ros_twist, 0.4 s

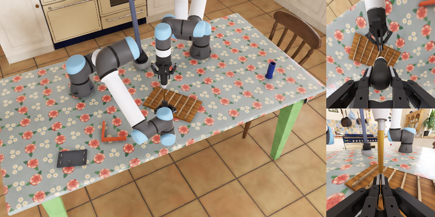R 460 -41 831, -92 37 -12, 37 93 0, 2. L 438 -32 1021, 2 0 -100, -47 -88 -1, 36. Camera 1603 -565 2151, -62 28 -73, 42 91 -1

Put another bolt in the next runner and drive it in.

right_twist: {linear: {x: 0.000, y: 0.000, z: 0.000}, angular: {x: 0.00, y: 0.00, z: 0.00}}
right_gripper: {position: 0.000}
left_twist: {linear: {x: 0.001, y: 0.000, z: 0.000}, angular: {x: 0.00, y: -0.01, z: -1.23}}
left_gripper: {position: 0.026}
